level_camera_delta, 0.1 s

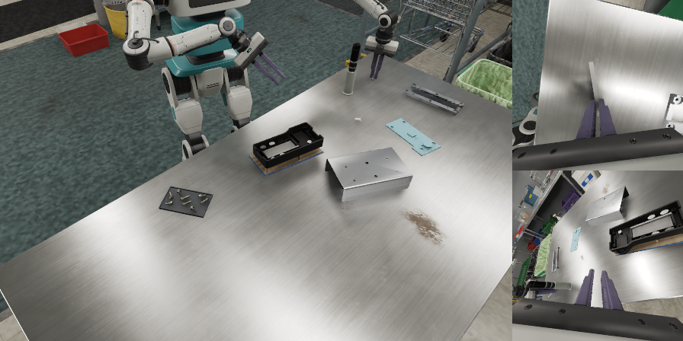R 92 788 1271, 73 67 -14, -68 67 -30, 17. L 546 973 1607, 0 100 0, 90 0 -43, 8. Base. Camera 1745, 1 70 71, 100 -1 0

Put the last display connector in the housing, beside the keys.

R501500500 L500495500500500500497 B500500500
